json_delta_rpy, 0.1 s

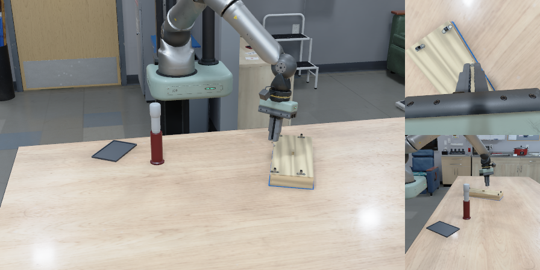R 597 226 119, 11 -13 -99, -73 -68 1, 6. Base. Camera 2039 -276 771, -90 17 -39, 19 98 0

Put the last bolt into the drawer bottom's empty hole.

{"arm": {"position": {"x": 0.5, "y": -0.6, "z": -4.3}, "grip": 0.00}}
